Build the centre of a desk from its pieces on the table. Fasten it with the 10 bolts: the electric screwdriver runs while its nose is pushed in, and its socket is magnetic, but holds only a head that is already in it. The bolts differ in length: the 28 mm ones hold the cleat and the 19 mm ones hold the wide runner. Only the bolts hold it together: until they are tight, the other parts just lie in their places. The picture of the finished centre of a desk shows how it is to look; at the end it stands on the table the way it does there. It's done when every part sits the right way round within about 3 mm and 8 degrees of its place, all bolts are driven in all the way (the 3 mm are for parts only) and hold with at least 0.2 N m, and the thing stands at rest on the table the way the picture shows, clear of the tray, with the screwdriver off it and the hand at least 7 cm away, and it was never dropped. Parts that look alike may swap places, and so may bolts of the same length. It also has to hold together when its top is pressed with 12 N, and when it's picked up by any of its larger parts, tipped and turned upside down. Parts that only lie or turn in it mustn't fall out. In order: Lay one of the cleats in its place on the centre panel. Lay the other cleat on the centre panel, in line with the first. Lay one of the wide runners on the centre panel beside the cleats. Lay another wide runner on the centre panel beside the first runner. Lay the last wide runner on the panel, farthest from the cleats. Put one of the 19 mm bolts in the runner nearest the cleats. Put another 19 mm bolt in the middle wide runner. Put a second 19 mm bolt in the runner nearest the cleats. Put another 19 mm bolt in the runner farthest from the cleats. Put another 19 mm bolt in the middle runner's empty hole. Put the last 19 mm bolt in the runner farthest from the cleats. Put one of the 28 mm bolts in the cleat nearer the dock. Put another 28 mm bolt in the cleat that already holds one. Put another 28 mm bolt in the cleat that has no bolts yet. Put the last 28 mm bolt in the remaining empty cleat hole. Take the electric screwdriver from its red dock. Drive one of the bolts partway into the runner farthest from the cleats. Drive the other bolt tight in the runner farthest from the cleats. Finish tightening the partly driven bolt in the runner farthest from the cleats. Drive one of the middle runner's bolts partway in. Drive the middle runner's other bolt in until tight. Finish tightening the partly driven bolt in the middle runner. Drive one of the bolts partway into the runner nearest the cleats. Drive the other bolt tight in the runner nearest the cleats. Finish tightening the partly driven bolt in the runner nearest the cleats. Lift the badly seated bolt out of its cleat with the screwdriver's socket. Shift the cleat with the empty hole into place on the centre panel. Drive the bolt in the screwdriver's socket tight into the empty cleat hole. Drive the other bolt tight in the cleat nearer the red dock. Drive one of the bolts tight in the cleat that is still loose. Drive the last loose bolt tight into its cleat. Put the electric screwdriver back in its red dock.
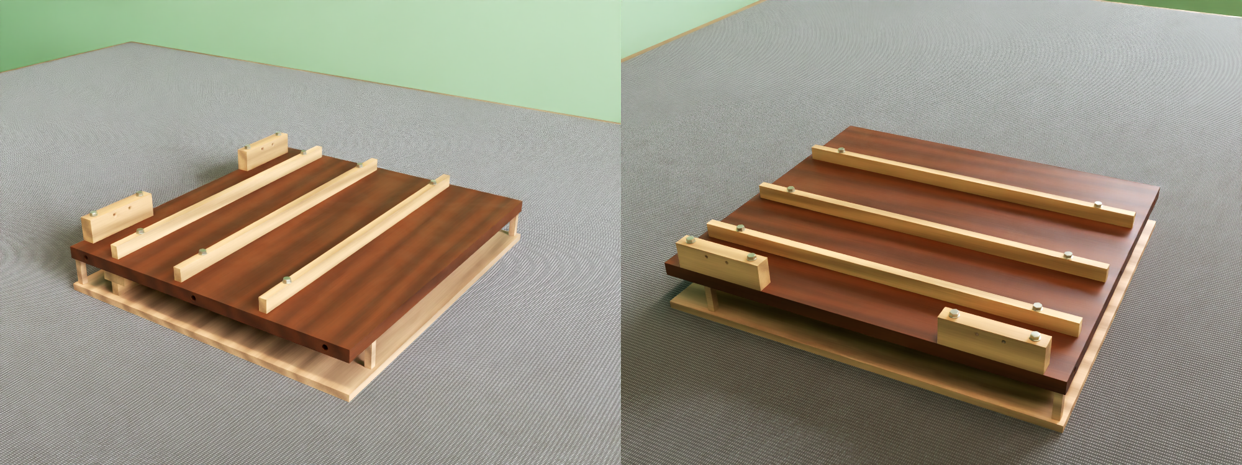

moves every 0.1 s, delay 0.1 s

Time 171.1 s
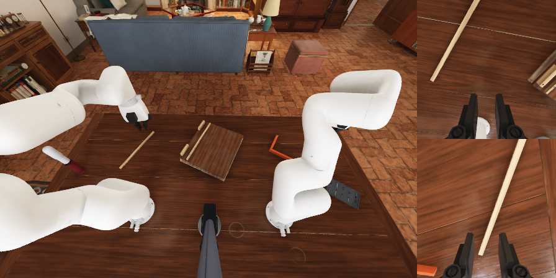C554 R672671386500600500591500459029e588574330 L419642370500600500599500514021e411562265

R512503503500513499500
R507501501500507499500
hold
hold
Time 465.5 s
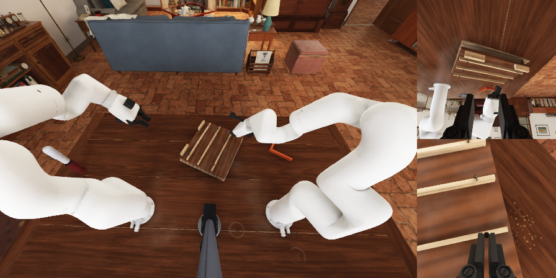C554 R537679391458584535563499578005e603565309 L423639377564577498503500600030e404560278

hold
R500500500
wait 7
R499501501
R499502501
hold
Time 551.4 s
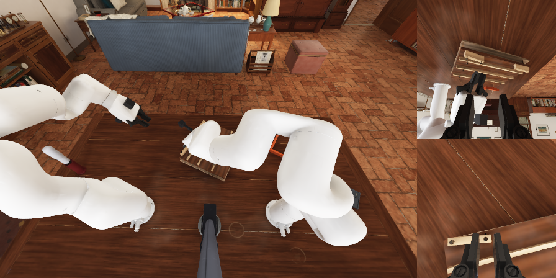C554 R471668369455581538563499578017e545569279 L423639377564577498503500600030e404560278

R498453498e526489484
R499452500
R499451501500499500500
R501451503
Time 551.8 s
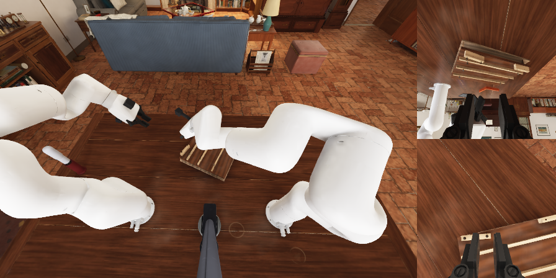C554 R471647369455581538563499578017e556564273 L423639377564577498503500600030e404560278

R500450502
R499453502500500500504
R499463502
R498475499
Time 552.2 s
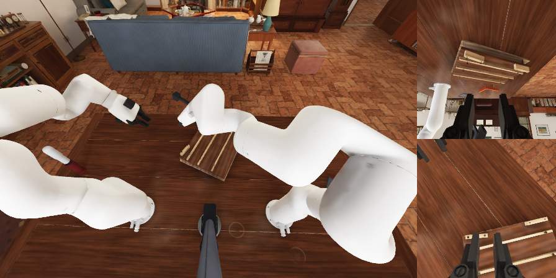C554 R472628370455581538563499577019e559565264 L423639377564577498503500600030e404560278

R498488498499499500496
hold
R500499500
hold
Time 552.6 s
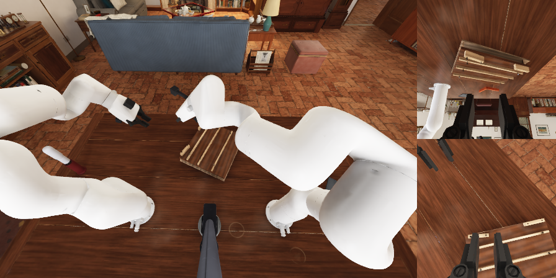C554 R471623369455581537563499578018e559565262 L423639377564577498503500600030e404560278

hold
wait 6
R499501500501499499500
R498502498501497497500
R496504496501494496500
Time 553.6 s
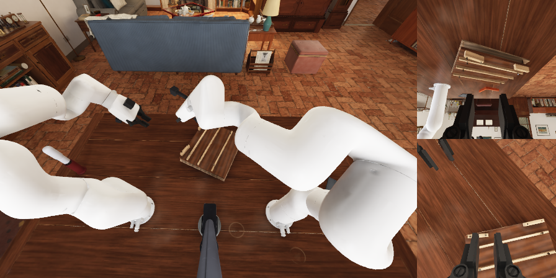C554 R471623369455581537562498579018e559565262 L423639377564577498503500600030e404560278

R495506496502492495500
R494508494503489493500
R493508492503486492500
R493509491503484491500
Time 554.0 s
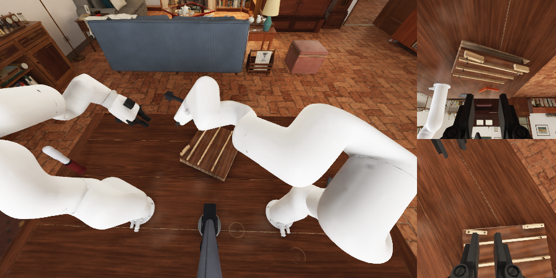C554 R468626367458584534549490586018e558565264 L423639377564577498503500600030e404560278

R493510490503482489500
R492510488504479488500
R493510489504477488500
R495509490504475488500
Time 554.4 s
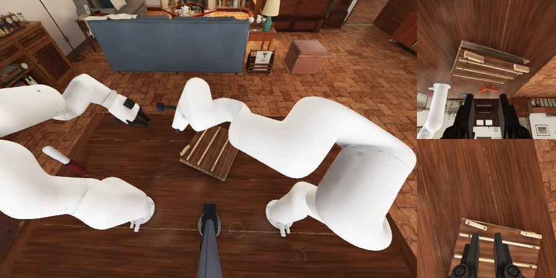C554 R465631362463589527520479596018e558564268 L423639377564577498503500600030e404560278

R496508490504473488500
R498507491504472489500
R502505495504472490500
R506503499503471490500
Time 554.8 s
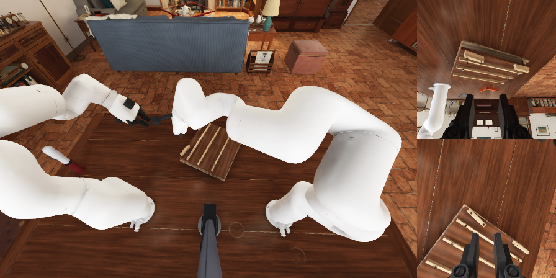C554 R464634358470594519476474593018e559563274 L423639377564577498503500600030e404560278

R512501504502471491500e510495523
R518499509500473493500
R526498516498475495500e517495524
R535498520496477498500
